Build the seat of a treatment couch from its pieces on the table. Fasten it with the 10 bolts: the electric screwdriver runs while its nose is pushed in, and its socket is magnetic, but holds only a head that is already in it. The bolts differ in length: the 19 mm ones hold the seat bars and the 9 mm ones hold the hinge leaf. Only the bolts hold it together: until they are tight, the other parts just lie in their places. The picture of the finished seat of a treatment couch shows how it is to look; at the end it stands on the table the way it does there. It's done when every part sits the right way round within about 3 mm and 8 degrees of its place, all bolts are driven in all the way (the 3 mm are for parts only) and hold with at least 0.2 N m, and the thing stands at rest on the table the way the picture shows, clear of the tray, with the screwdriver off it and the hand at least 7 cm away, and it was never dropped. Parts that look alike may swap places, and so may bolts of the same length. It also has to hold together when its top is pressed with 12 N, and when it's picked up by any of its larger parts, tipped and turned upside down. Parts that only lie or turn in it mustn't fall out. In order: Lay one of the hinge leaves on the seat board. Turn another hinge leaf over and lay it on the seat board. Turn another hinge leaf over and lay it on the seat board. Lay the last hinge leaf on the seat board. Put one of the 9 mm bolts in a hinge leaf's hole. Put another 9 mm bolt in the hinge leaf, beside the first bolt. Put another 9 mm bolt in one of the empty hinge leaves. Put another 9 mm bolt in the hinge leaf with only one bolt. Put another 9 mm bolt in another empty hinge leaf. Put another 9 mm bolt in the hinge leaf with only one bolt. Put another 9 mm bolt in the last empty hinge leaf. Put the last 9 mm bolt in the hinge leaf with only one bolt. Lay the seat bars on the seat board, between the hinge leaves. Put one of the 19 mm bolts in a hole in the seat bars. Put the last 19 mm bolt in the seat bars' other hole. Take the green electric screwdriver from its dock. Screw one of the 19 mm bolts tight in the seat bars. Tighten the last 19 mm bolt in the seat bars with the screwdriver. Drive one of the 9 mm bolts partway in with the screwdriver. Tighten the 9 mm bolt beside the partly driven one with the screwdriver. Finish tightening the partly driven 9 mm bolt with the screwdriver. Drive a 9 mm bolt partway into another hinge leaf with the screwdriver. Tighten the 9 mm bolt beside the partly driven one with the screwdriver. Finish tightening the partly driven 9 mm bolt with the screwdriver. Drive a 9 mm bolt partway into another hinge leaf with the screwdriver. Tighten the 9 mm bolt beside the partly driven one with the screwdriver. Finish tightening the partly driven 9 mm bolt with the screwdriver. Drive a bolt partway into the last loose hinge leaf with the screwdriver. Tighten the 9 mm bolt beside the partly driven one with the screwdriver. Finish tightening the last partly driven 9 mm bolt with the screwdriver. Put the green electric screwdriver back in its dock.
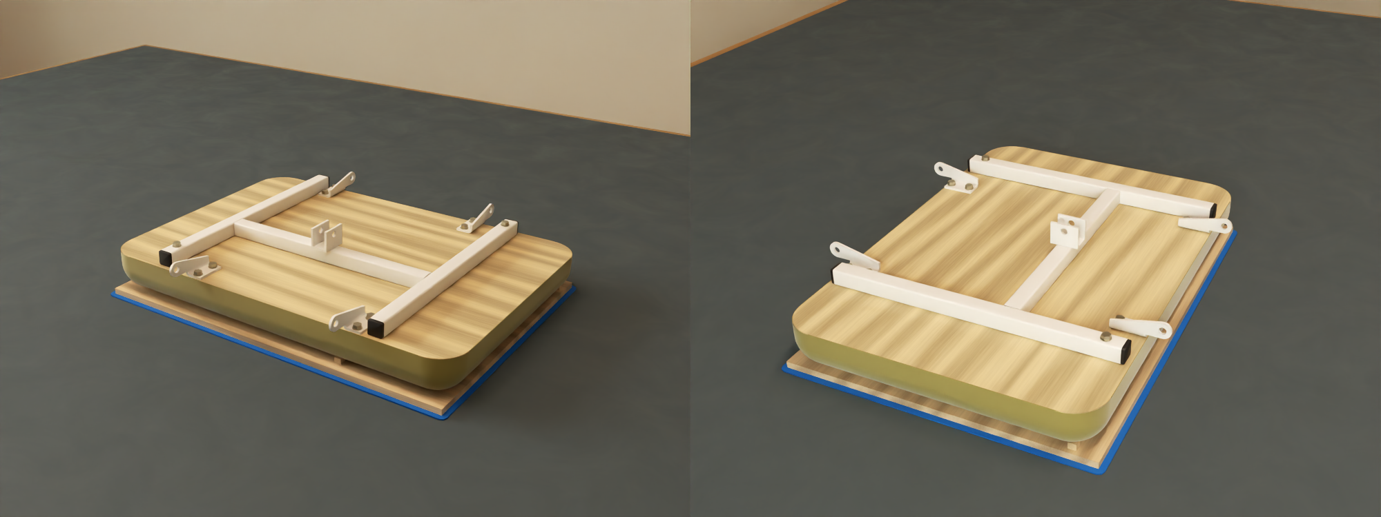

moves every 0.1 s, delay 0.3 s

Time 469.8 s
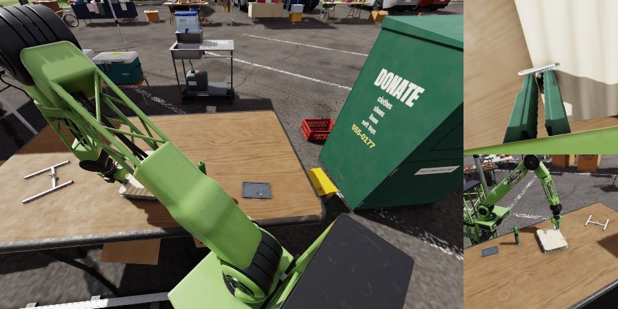C545 R360692388499598521600503491010e401524352

R500488500500500500526
R500488500
R500490500
R500493500
